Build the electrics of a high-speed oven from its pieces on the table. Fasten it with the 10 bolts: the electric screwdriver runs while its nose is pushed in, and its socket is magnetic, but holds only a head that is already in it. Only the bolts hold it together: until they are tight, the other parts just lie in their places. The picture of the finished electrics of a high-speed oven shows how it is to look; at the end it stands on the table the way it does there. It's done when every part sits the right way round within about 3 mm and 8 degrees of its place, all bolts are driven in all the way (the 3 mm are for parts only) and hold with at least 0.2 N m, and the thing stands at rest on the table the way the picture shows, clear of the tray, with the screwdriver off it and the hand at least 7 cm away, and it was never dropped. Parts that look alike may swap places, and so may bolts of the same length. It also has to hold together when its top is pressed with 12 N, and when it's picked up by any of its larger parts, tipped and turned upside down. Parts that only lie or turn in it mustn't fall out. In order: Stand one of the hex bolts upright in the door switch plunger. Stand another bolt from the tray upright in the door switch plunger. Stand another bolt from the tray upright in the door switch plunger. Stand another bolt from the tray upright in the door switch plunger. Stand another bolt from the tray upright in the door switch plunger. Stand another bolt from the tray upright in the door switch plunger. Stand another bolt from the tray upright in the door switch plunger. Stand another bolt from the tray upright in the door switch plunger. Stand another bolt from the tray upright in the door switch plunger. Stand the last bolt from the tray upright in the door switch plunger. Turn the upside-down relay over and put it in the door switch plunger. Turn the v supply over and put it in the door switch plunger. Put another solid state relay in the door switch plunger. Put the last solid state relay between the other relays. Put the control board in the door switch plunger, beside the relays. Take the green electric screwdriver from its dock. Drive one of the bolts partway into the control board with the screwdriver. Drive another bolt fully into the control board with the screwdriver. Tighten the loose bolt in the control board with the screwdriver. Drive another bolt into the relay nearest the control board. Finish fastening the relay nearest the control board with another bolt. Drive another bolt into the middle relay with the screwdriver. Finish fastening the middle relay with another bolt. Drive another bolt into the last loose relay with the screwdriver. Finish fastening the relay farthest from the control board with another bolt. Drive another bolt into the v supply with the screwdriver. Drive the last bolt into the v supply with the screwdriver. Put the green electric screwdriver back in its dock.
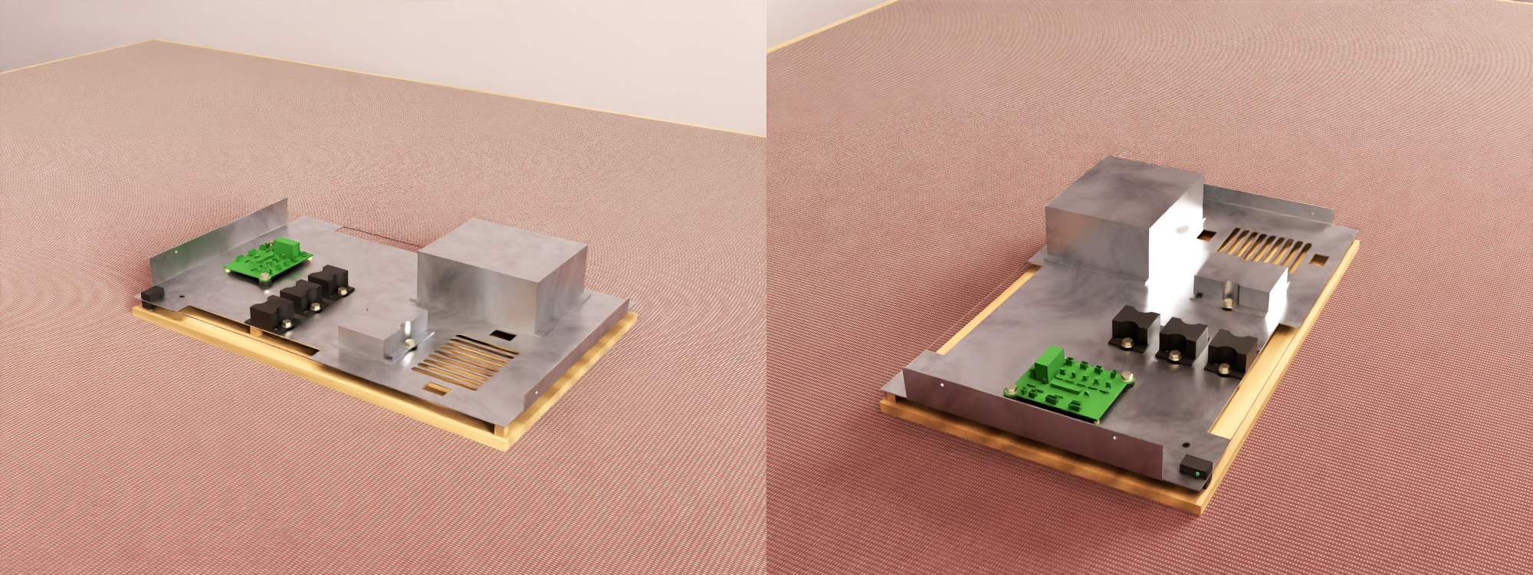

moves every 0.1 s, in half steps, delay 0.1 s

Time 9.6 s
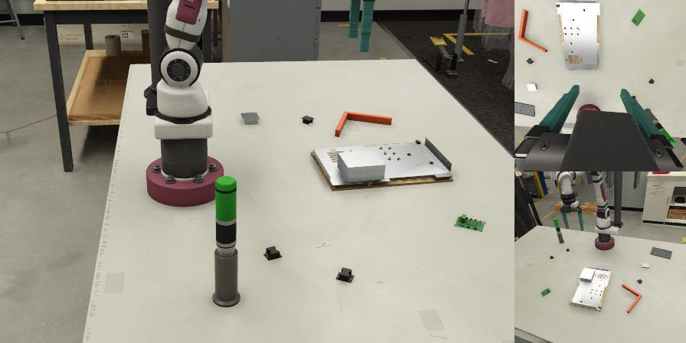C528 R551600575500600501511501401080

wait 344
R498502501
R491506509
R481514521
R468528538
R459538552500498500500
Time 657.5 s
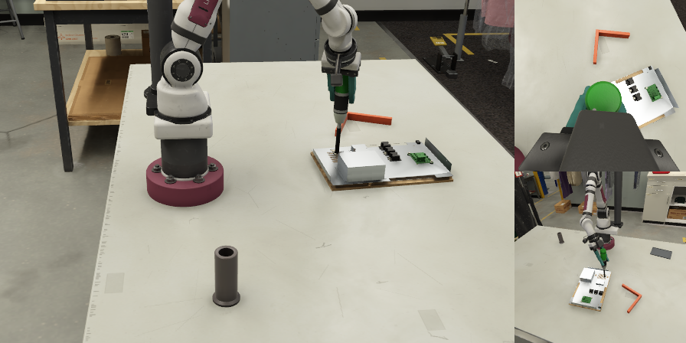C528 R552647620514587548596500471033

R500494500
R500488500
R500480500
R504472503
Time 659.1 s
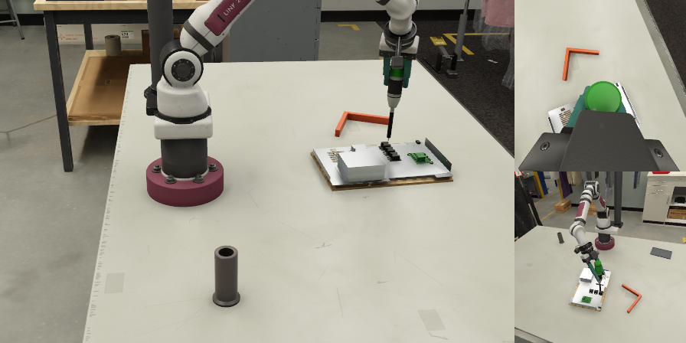C528 R585641629514587548596501471033

R502504499
R500500500
hold
hold
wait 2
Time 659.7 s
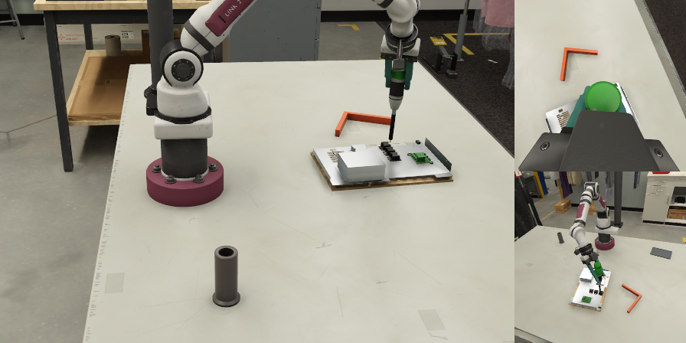C528 R586641629514587548596500471033

hold
hold
hold
hold
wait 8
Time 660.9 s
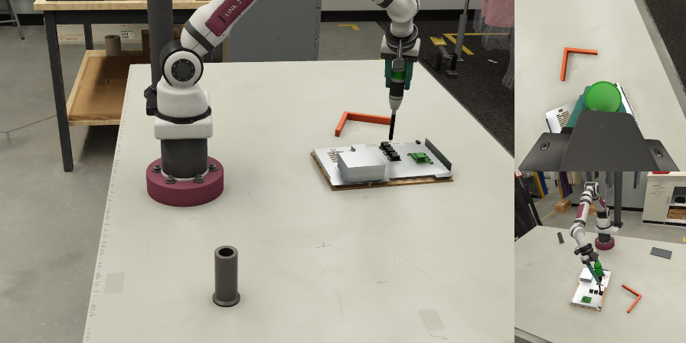C528 R586641629514587548596500471033

hold
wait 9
R502502499
R502506499
R500510500
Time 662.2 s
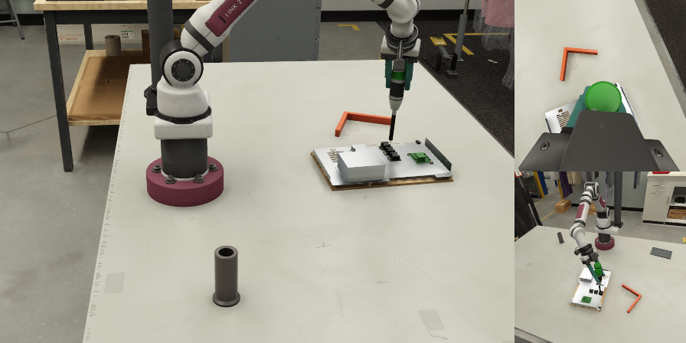C528 R586642629514587548596500471033

R499512498
R500510500
R500506500
R500504500
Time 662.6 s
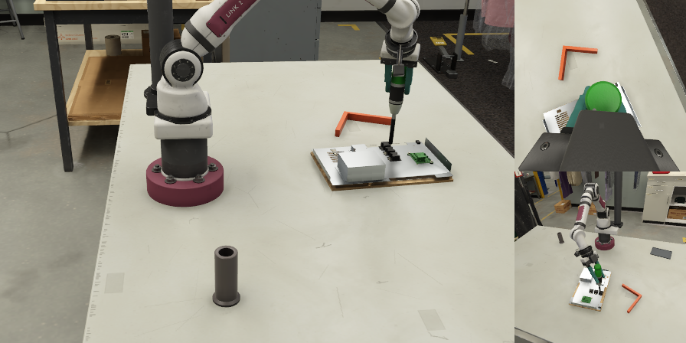C528 R586645629514587548596500471033

R500504500
R501504502
hold
hold
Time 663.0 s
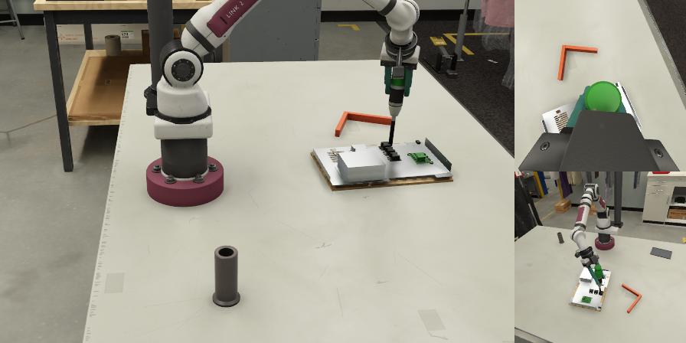C528 R586646629514587548596501471033

hold
hold
hold
hold
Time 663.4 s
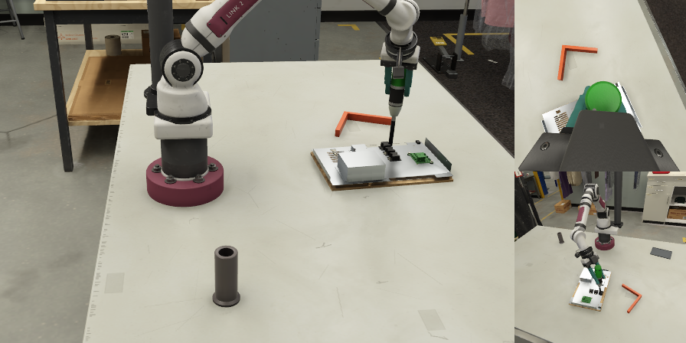C528 R586646629514587548596500471033

hold
hold
hold
R502500499
R501502497
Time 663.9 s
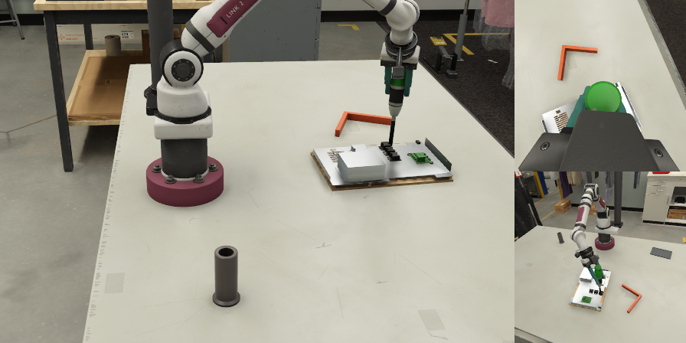C528 R586646629514587548596500471033

R499504498
R500504500
R500508500
R500508500
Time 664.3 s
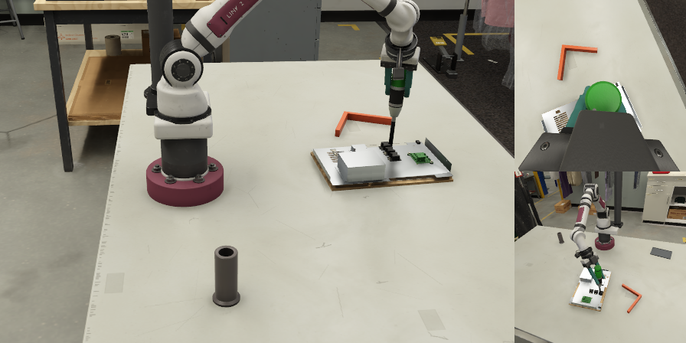C528 R586646629514587548596501471033

R500508500
R500508500
hold
hold
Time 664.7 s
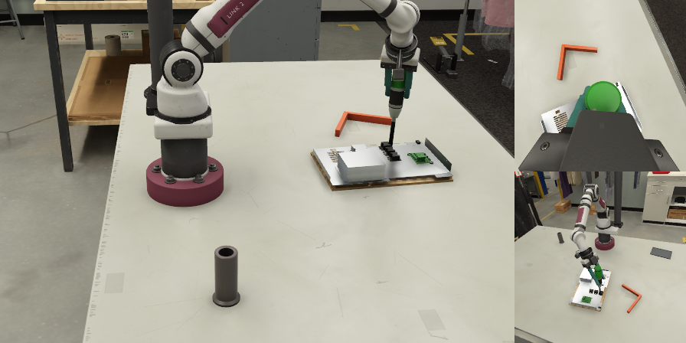C528 R586647629514587548596501471033

hold
R500508500
hold
hold
